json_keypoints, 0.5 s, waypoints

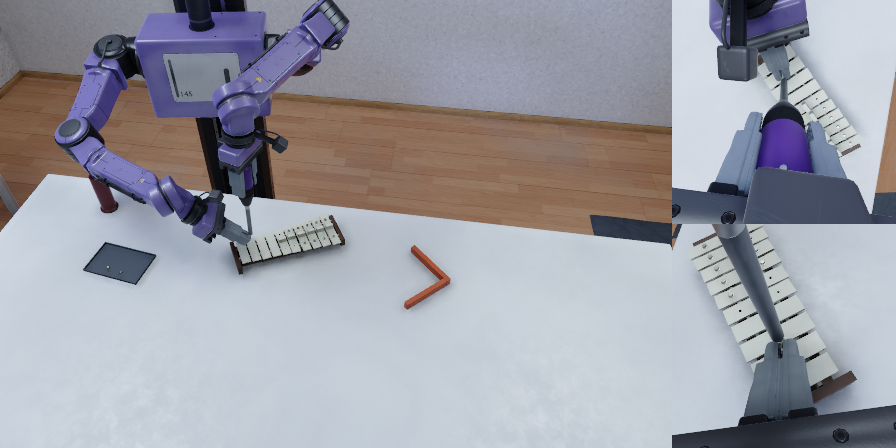R 565 126 71, 0 74 -67, 100 0 0, 2. L 563 149 239, 0 -5 -100, -90 44 -2, 37. Base. Camera 1466 341 1040, -70 1 -72, 2 100 -1
{"right": {"points": [565.5, 37.5, 152.2, 554.5, 126.2, 71.4, 576.2, 126.2, 71.4]}, "left": {"points": [563.8, 155.6, 359.2, 537.7, 161.7, 238.8, 589.0, 136.7, 240.0]}, "base": [0.0, 0.0, 0.000]}

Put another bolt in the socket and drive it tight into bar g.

{"right": {"points": [565.4, 36.4, 152.4, 555.4, 125.9, 72.4, 575.4, 125.8, 72.4]}, "left": {"points": [564.9, 158.8, 358.7, 543.1, 162.4, 238.4, 585.4, 141.8, 239.3]}}
